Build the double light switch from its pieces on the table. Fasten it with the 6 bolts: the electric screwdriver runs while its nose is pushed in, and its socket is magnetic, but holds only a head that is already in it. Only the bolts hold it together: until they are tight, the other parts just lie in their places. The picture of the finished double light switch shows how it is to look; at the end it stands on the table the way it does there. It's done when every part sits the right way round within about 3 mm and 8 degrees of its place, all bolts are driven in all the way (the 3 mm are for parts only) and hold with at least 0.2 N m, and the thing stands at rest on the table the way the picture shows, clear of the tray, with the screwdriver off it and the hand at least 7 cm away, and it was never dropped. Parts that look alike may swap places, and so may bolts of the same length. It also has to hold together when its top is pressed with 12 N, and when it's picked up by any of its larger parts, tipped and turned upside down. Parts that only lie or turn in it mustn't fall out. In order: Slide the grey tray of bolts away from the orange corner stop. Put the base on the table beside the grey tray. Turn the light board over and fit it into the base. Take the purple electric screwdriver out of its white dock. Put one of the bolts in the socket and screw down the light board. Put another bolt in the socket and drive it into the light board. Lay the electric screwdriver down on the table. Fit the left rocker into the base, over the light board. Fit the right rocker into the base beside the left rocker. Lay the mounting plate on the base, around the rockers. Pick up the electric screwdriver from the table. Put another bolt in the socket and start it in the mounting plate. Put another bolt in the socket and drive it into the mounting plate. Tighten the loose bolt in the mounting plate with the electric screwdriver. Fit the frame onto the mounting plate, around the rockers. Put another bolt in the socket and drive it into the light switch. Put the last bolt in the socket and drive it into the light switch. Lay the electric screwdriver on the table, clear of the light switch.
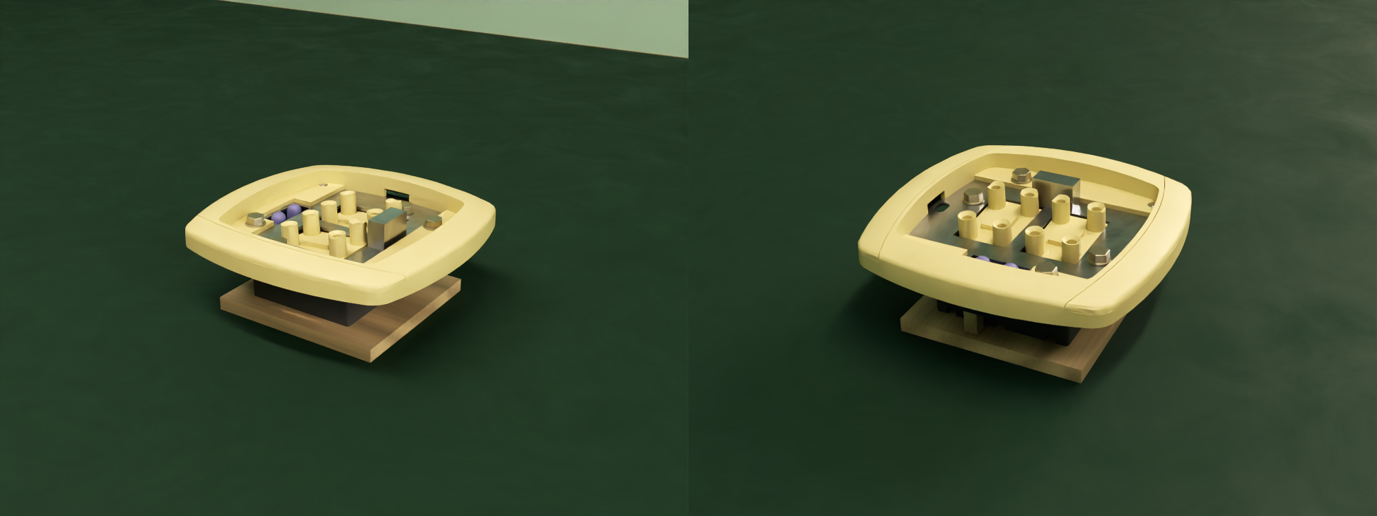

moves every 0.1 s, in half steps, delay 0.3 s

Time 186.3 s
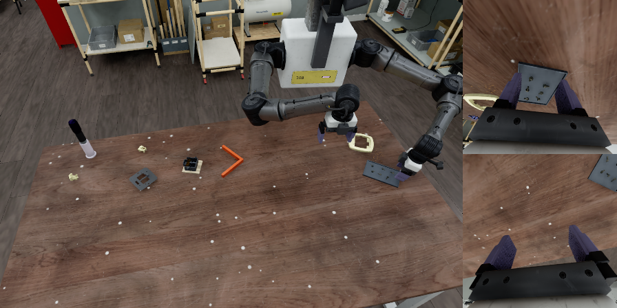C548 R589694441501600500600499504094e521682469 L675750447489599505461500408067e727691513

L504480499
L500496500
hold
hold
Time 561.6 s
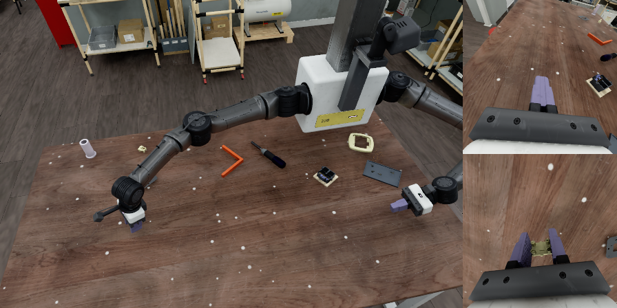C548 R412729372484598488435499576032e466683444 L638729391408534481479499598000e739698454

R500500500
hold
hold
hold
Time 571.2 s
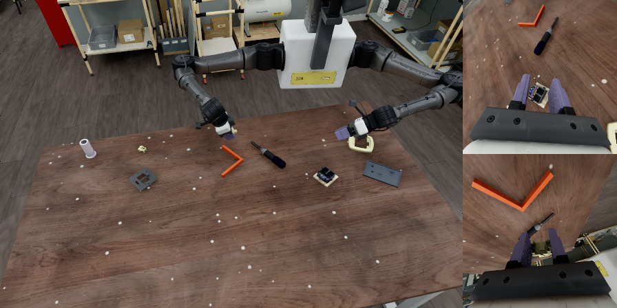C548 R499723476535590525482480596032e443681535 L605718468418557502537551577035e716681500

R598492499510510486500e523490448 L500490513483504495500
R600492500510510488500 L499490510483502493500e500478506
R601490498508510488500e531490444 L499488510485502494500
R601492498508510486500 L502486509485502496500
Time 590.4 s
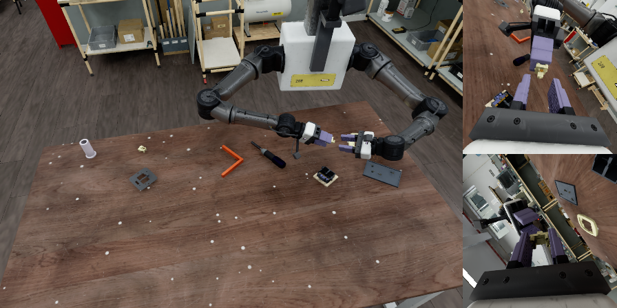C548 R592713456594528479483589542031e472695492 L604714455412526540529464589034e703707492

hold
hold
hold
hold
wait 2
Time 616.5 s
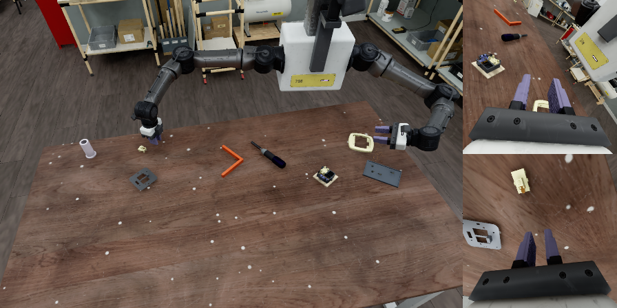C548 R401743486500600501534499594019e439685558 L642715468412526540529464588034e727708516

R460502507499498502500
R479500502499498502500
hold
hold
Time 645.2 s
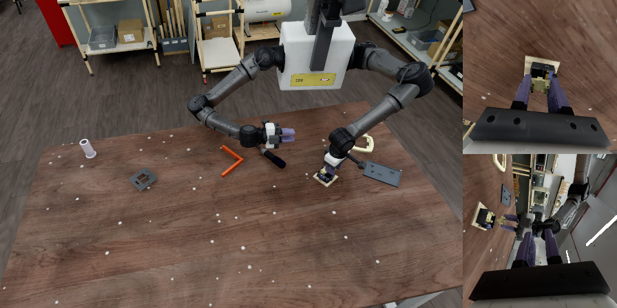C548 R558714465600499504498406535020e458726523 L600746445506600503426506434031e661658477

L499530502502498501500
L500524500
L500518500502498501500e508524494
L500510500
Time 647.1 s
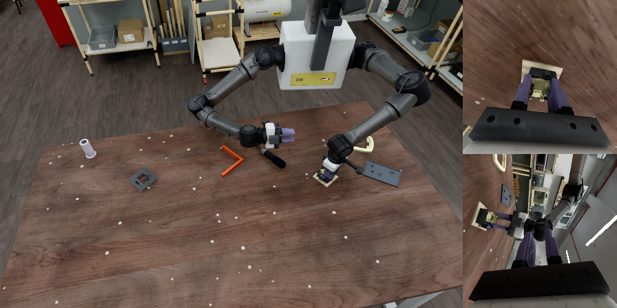C548 R558714465600499504498406535020e458725523 L600753445505600505427507432031e662665475

hold
hold
hold
L502506501
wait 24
L500502500
L500500500
hold
L502500501
hold
L500502500
hold
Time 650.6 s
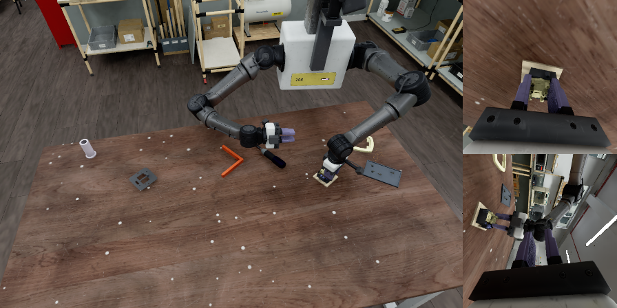C548 R558714465600499504498406535020e458725523 L600753445506600505427508432031e662665475

hold
L499502502
hold
L498500501
L497500503
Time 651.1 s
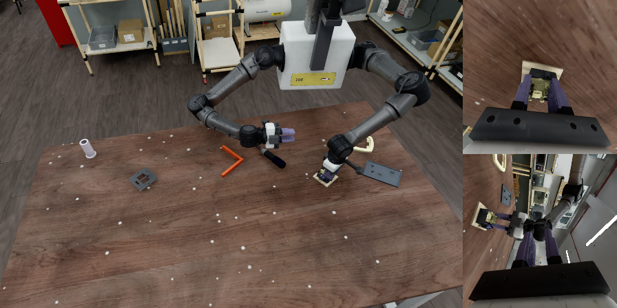C548 R558714465600499504498406535020e458725523 L600754445506600505427508432031e662666475

hold
L500502500
hold
L501500498
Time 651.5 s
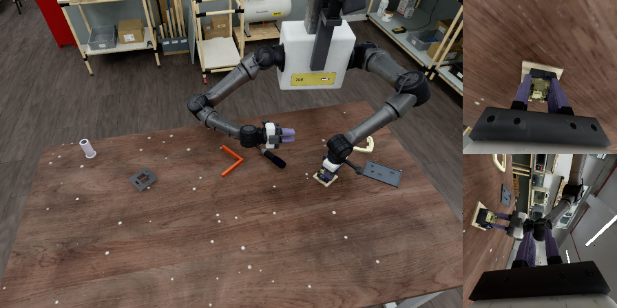C548 R558714465600499504498406535020e458725523 L600754446506600505427508432031e661665475

L501500498
hold
hold
hold
hold
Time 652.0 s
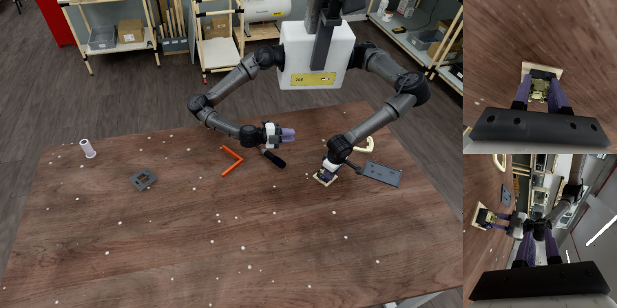C548 R558714465600499504498406535020e458725523 L600754445506600505427508432031e661666475

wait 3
L500502500
L500504500
L500504500
hold
L498502499500500500514
L498502499500500500504
hold
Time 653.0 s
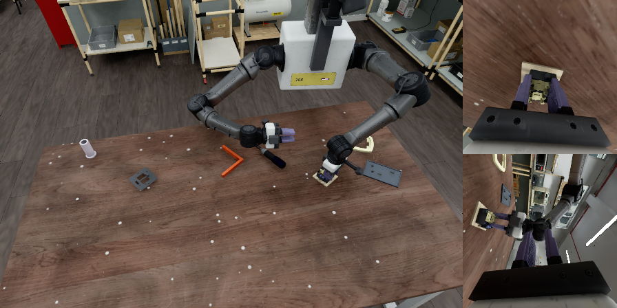C548 R558714465600499504498406535020e458725523 L600755445506600505427508432031e661666475

hold
hold
hold
hold
hold
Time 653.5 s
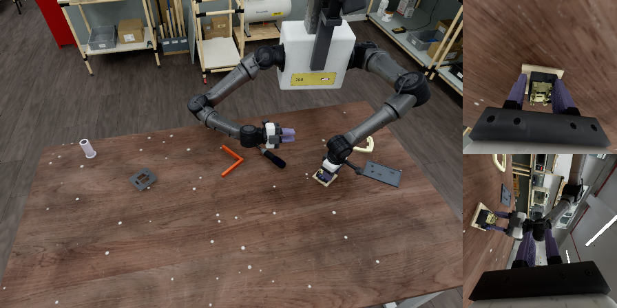C548 R558715465600499504498406535020e458725523 L600755445506600505427508432038e661666475

hold
hold
hold
hold
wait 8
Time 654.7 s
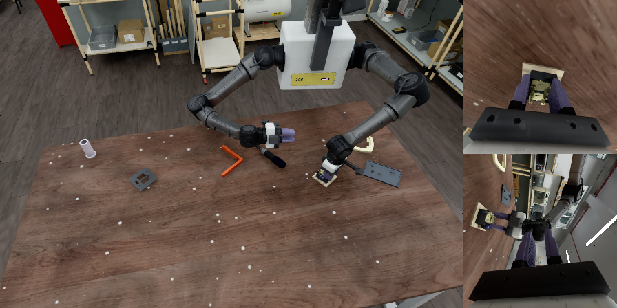C548 R558714465600499504498406535020e458725523 L600755445506600505427508432035e661666475

hold
hold
hold
hold
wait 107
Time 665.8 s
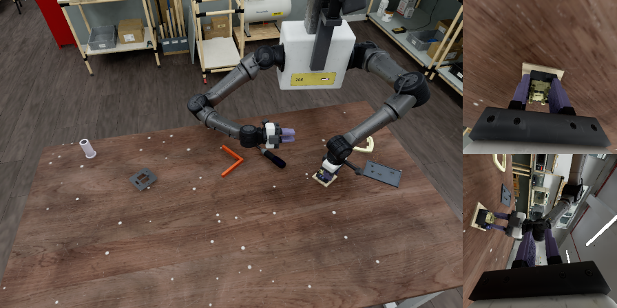C548 R558714465600499504498406535020e458725523 L600755445506600505427508432035e661666475

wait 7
R498500499500500500507 L500498500
R490502499501502502500 L502496501
R478506498504504507500 L502492501
R458510494507508512500 L500486500
R438516492510510517500 L498478499
R421520492513512520500 L498472499
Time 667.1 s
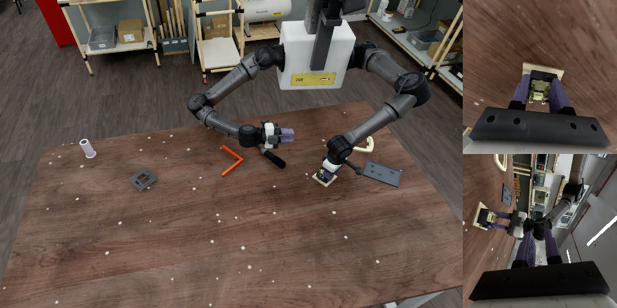C548 R556715465600501502501406533021e457724524 L600754445506600505427508432035e662666475

R411522491514514523500 L500466500
R409522490514516525500 L500468500
R409522490514516525500 L500476500
R409520490516516525500 L500488500
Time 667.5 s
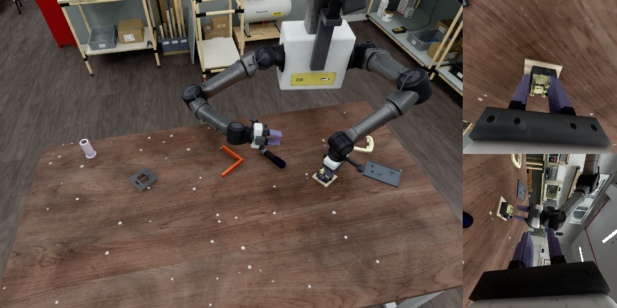C548 R540719463598516494517404524027e449714533 L600748445506600505427508432035e662662476

R407520490516514525500
R407520492514514525500
R407522492514516525500
R407522492516516525500
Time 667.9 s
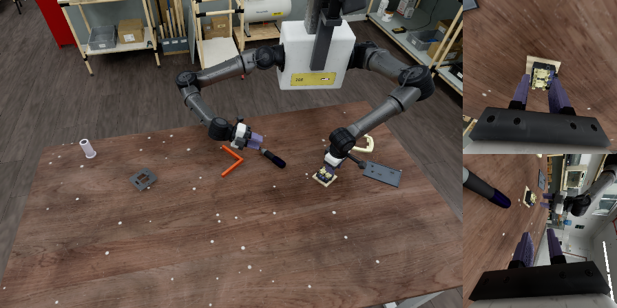C548 R519723461592536486537408510027e443702541 L600745445506600505427508432035e663660477

R407520492516516525500
R407520492514516525500
R407522492514514525500
R407522492516514525500
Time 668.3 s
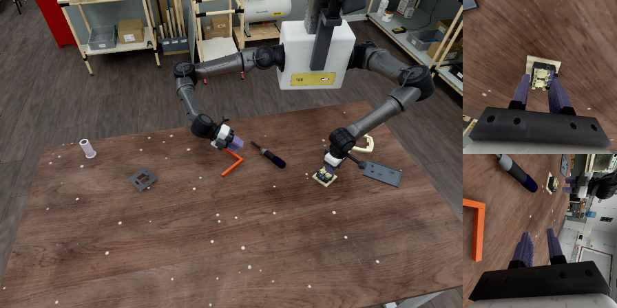C548 R499727459582554480554416495027e441694547 L600745445506600505427508432035e663660477

R407520490516516525500
R407518490514516525500
R407520492514516525500
R404520493516516525500
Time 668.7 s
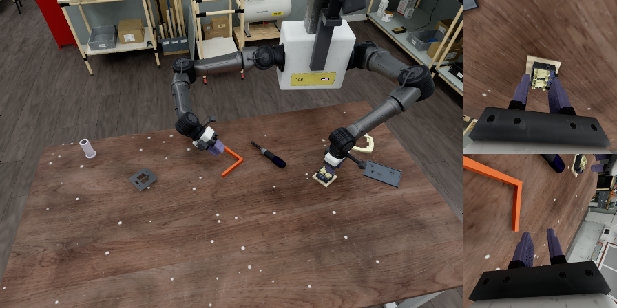C548 R478732458568570478567429479027e440692548 L600745445506600505427508432035e663660477

R405518491515514527500
R405516489513514527500
R405518491514516525500
R404518493516516525500
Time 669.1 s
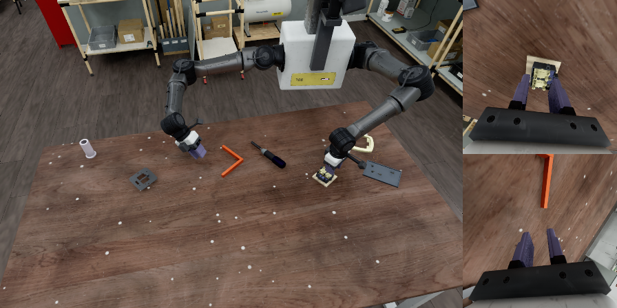C548 R457736456551584480576446464027e441693546 L600745445506600505427508432035e663660477

R404520493516514525500
R404520493514514525500e511512462
R406520493513516527500
R404518493515516527500
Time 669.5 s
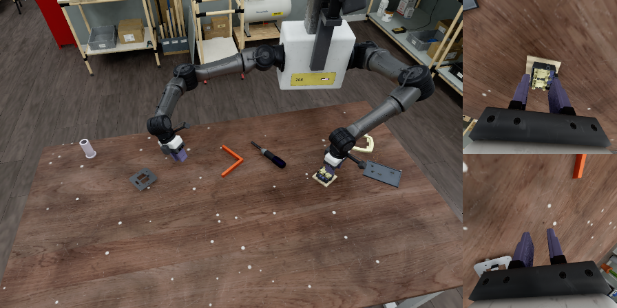C548 R436739455532593485579465450027e443697540 L600745445506600505427508432035e663660477

R406520493516514525500
R415518492514512525500
R427516493510512522500
R450510494508508515500
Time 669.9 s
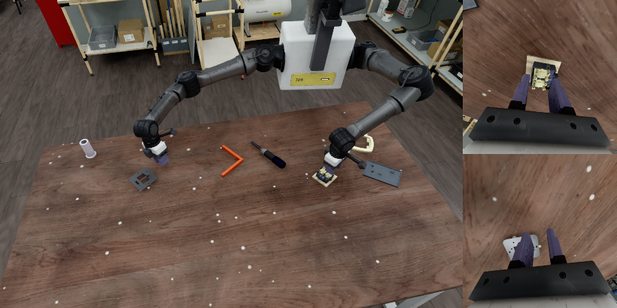C548 R415743454513599493577485438027e446700529 L600745445506600505427508432035e663661477

R470506495505504510500
R487502496
hold
hold
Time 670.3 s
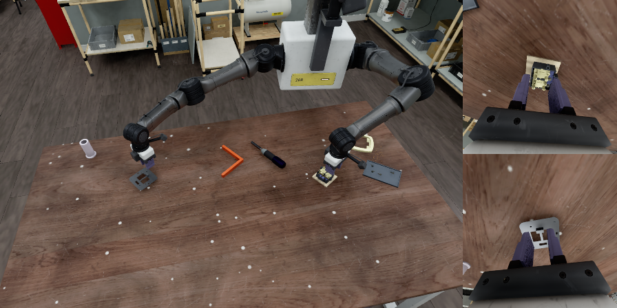C548 R403745453502600499573498432027e451700518 L600745445506600505427508432035e663661477

hold
hold
hold
hold
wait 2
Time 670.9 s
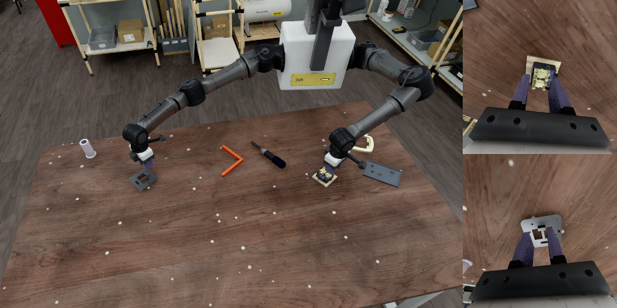C548 R403745453501600499574499432027e452699518 L600745445506600505427508432035e663661477

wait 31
R500508500
R500520500
R501536498
R501550498502500501500
R501552498
R500542500501502502500
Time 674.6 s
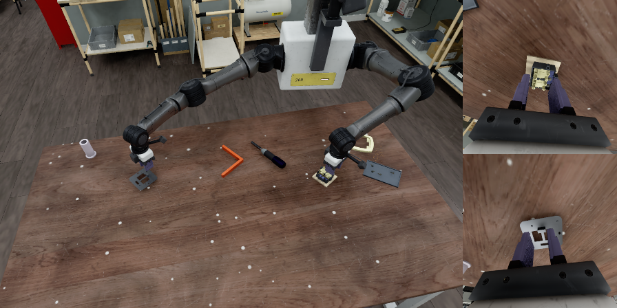C548 R403749453501600499574499432027e452701517 L600745445506600505427508432035e663661477

R499528502
R499516502
R500508500
hold
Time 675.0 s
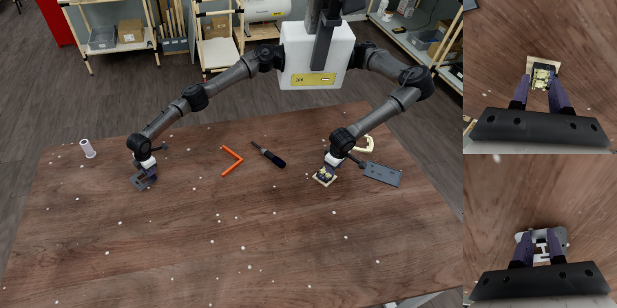C548 R403759453500600501573500432027e455705515 L600745445506600505427508432035e663661477

hold
R500500500500500500473
hold
hold
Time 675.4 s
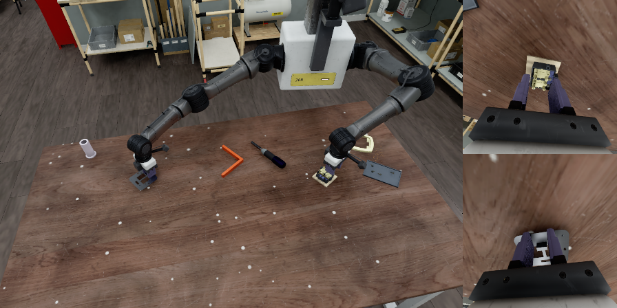C548 R403760453500600501573500432027e455705514 L600745445506600505427508432035e663661477

hold
hold
hold
hold
hold
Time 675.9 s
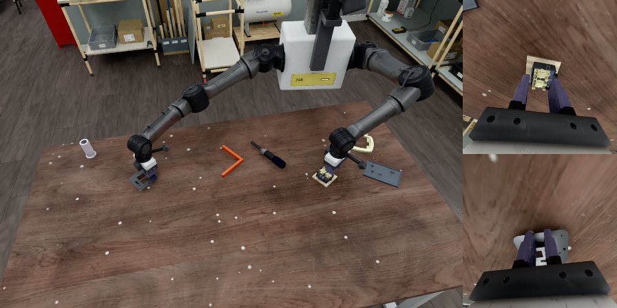C548 R403760453500600501573500432017e455705514 L600745445506600505427508432035e663661477

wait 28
R500496500 L504498501
R500490500 L509496505500502500500
R502476499 L521494508499506502500
R506460500 L534492512499510502500
R521452500 L545486517498514501500
R541452502e469482549 L552482521498516501500
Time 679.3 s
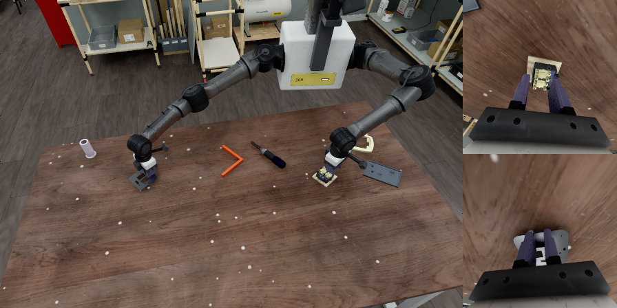C548 R403758453500600501573500432017e454704515 L601744446506600505426508433035e666660477

R562462501 L556482523499516502500
R582478503 L558484523500516500500
R593490502 L558482521500516500500
R596494501 L556482521499516502500
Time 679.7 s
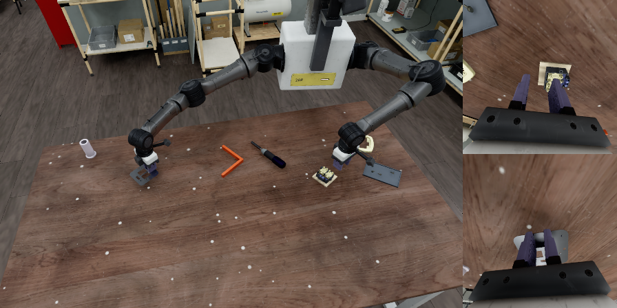C548 R409748453499600501573501432017e448701525 L612741450505600503419505441035e677656482

R596496501499502498500 L556484523499516502500e554484530
R598496499 L554484522500516500500
R598498499 L554484522499516502500e567514534
R598500499 L556484521499516502500
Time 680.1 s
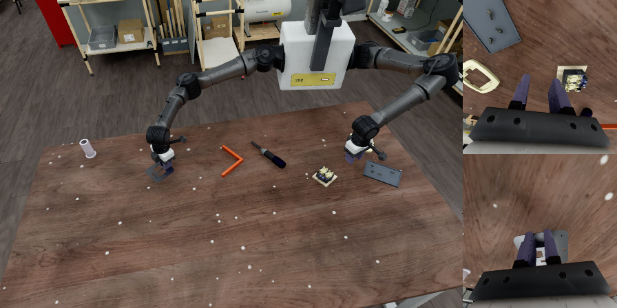C548 R429746453500600500573501432017e445700533 L624737455504600502413504452035e690653488

R599498502 L558484521499516502500
R598496501 L555482520500518500500
R596496499 L555482520500516500500
R596496499501502498500e511510478 L555484520499516502500
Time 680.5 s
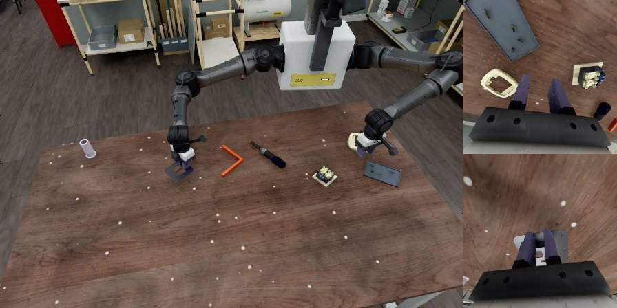C548 R451746453500600500572500431017e445701534 L636734460503600501407503463035e704654496

R600494500 L556484521499516502500e561528549
R599494502 L556482521499516502500
R598494501 L552484521499516502500
R596492501e522516461 L545484517500514500500
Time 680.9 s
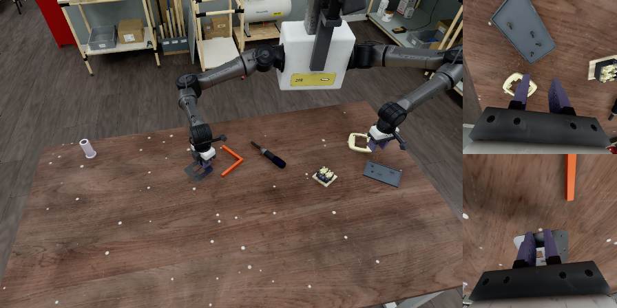C548 R472745454500600500572500430017e447703529 L649730465502600500403501475035e716657506

R594494498 L534490512500510500500
R594494498500502500500 L523494507500506500500
R596492501 L513498504
R598492501
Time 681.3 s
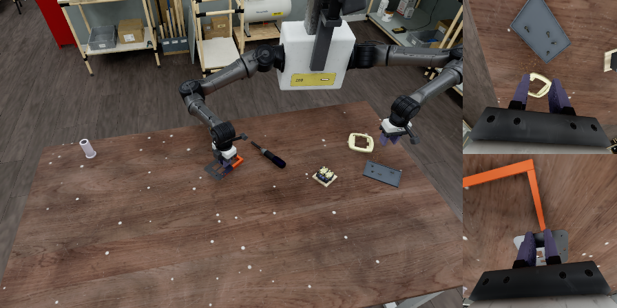C548 R493743454501600500572500430017e452708521 L659726469501600499401501486035e725660516

R596494501
R595494503e543504446
R597494503e543492444
R598494501e546488443
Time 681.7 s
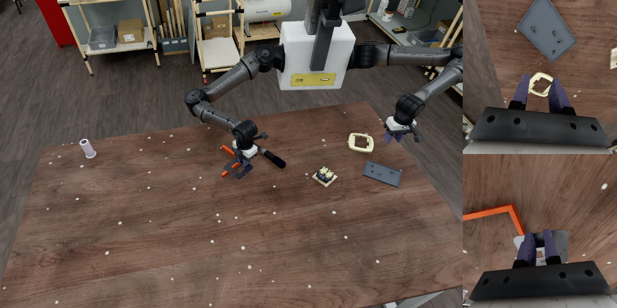C548 R514742454501600500571500430017e461713510 L662726470501600499401501488035e726660518

R596494501500502500500e552490442
R595494503e554484443 L500498500
R597494503e557482446
R595492503
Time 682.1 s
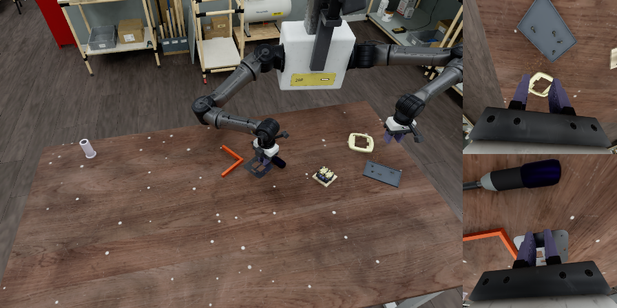C548 R535741455500600500571500430017e471711497 L662726470501600499401501487035e726660517

R593492502e566486451
R595496503e568480453
R596494501
R596494501501502498500
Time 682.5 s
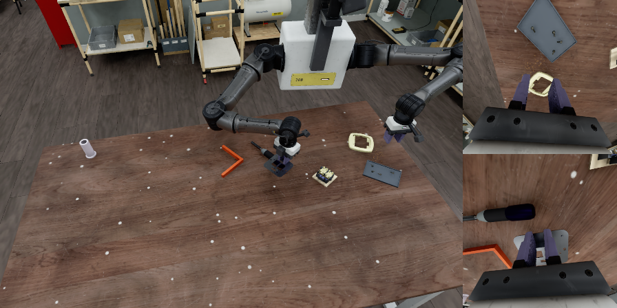C548 R556740455500600501570500429017e485708485 L662726470501600499401501487035e726660517

R598494501
R597492503e586494469
R595494503498500499500
R589496501
